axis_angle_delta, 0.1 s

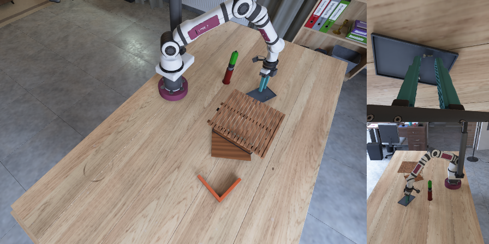R 424 291 23, 21 -7 -98, 29 96 0, 24. Camera 410 -489 725, -28 41 -87, 82 57 0

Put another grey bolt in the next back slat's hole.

position: 0.0 0.0 -0.5; rotation: 0.52 -0.72 0.46 0.1
